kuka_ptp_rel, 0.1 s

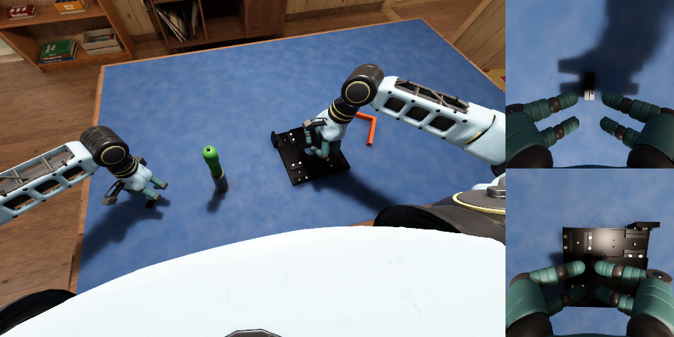R joints 32 73 -45 120 81 -81 35, 382 -265 866, -3 20 -98, 99 10 0, 10, tips 19 -13 109, 19 13 109, -19 13 109, -19 -13 109. L joints 56 61 -80 114 69 -85 -67, 376 251 803, -10 6 -99, 52 86 0, 26, tips 19 21 109, 19 -21 109, -19 -21 109, -19 21 109. Torso joints 689. Base. Camera 114 -14 1368, 43 -10 -90, -22 -97 0

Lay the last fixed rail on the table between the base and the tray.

R: GRIP(9.4)
L: PTP_REL {A1 -0.27, A2 0.28, A3 -0.10, A4 0.32, A5 -0.23, A6 0.25, A7 0.12}
L: GRIP(26.6)
